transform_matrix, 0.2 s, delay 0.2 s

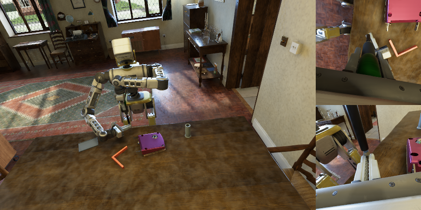R 317 -56 101, -54 82 -18, 84 55 0, 5. L 311 -50 284, 0 1 -100, 100 -9 0, 34. Base. Camera 1372 162 987, -82 2 -57, 10 99 -11
right matrix: -0.100 0.837 -0.538 0.317 0.155 0.547 0.823 -0.056 0.983 -0.001 -0.185 0.101; gripper: 0.005
left matrix: 0.090 0.996 0.001 0.311 0.996 -0.090 0.009 -0.050 0.009 0.000 -1.000 0.284; gripper: 0.034
base: 0.000 0.000 0.000

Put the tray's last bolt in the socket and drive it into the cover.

right matrix: -0.100 0.838 -0.537 0.314 0.156 0.546 0.823 -0.056 0.983 -0.002 -0.185 0.105; gripper: 0.000
left matrix: 0.090 0.996 0.002 0.311 0.996 -0.090 0.010 -0.050 0.010 0.001 -1.000 0.285; gripper: 0.024
